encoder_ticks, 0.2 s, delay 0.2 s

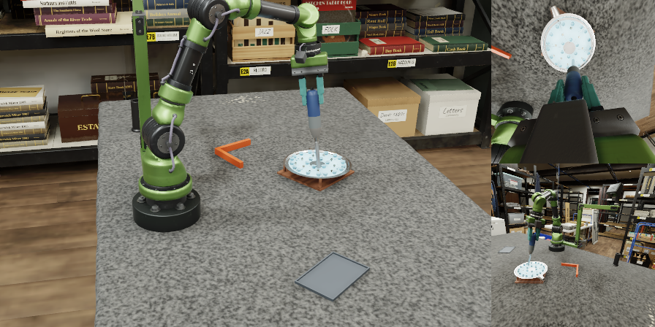R joints -12 18 15 87 -41 87 -66, 416 138 994, 11 -14 -98, 93 -33 15, 34. Camera -90 -1337 1534, 19 88 -43, 98 -21 1
1917,2256,2217,3041,1584,3043,1297,34

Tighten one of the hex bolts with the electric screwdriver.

1885,2247,2219,3063,1548,3036,1347,0
